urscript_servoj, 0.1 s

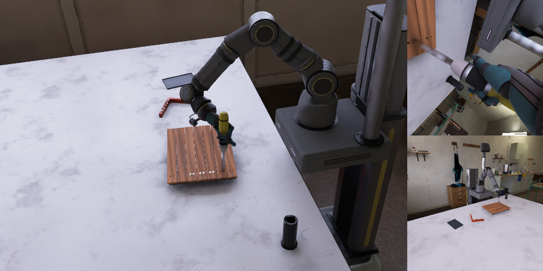R joints 12 39 4 99 46 93 133, 413 118 929, 20 90 -39, -98 17 -12, 0, tips 57 80 65, 18 26 64, 4 24 53. Torso joints 531. Base. Camera 614 1220 1802, -10 -80 -59, -98 17 -6
servoj([0.2027, 0.6728, 0.0662, 1.7352, 0.8112, 1.6242, 2.3133])
rq_move(255)
set_thumb([0.057, 0.080, 0.065])
set_index([0.018, 0.026, 0.064])
set_middle([0.004, 0.024, 0.053])
set_torso([0.531])
set_base([0.000, 0.000, 0.0000])

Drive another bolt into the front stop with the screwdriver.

servoj([0.2860, 0.6043, 0.0729, 1.8962, 0.8239, 1.5762, 2.0378])
set_thumb([0.054, 0.080, 0.067])
set_index([0.018, 0.025, 0.058])
set_middle([0.004, 0.027, 0.049])
